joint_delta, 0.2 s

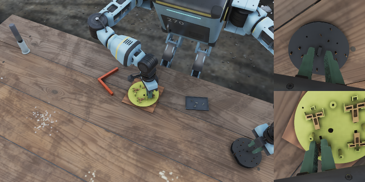R joints 114 21 -97 100 -102 76 124, 489 -28 40, 9 9 -99, -67 -73 -12, 8. L joints 110 63 -86 69 97 -81 142, 565 491 63, 4 -18 -98, 69 72 -10, 20. Torso joints 360. Base. Camera 1140 252 1068, -51 -27 -82, -44 90 -3

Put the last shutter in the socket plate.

R498501499501497499501492 B500500500
